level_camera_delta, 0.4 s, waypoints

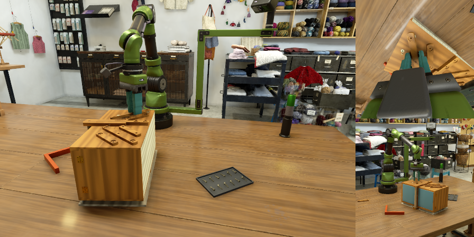R -146 214 706, 0 100 0, 70 0 -72, 23. Camera 400, 0 33 95, 100 -1 0

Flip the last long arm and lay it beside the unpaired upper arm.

R500498500500500500477
